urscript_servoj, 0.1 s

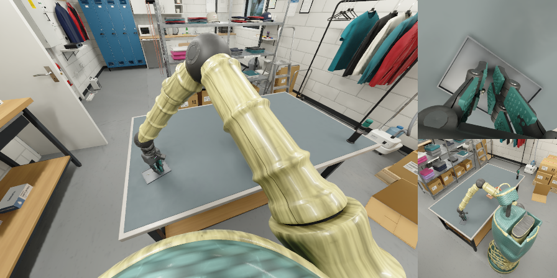R joints 119 -13 37 92 -42 -44 19, 658 193 23, -5 -6 -100, -73 68 0, 13. Torso joints 604. Base. Head -10 42. Camera 133 -14 699, 73 -13 -67, -17 -99 0
servoj([2.0783, -0.2316, 0.6474, 1.5974, -0.7317, -0.7611, 0.3282])
rq_move(226)
set_torso([0.604])
set_base([0.000, 0.000, 0.0000])
set_head([-0.1713, 0.7349])

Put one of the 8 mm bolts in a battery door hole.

rq_move(239)
set_base([0.000, 0.000, -0.0004])
set_head([-0.1733, 0.7346])
